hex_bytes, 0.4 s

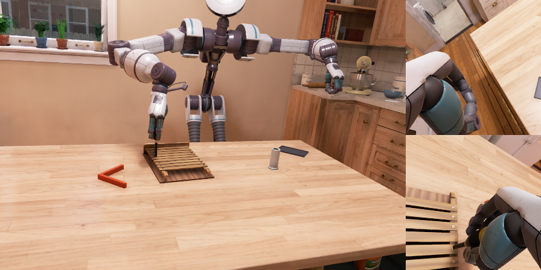R -162 393 1283, -7 98 17, -12 16 -98, 21, tips 22 40 152, 33 80 154, 9 81 154. L 718 234 1730, 0 100 0, -29 0 96, 0, tips 24 -50 133, 28 -64 135, 9 -54 88. Base. Camera 539, 2 29 96, 100 -8 0

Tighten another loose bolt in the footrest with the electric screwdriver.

8017FF82C80881785DF417EE7F780B800800800800800800800800800800800800FFF800800800800800800800800800800800800
